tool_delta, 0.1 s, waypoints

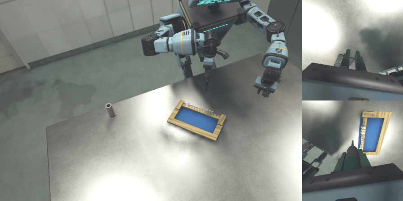R 204 919 983, -1 100 -1, -28 -1 -96, 36. L 523 1107 963, 4 96 26, -86 -10 50, 16. Base. Camera 1197, -9 75 66, 99 12 0

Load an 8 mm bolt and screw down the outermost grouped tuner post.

R500500498500501501464 L499500499500500500500 B503509500
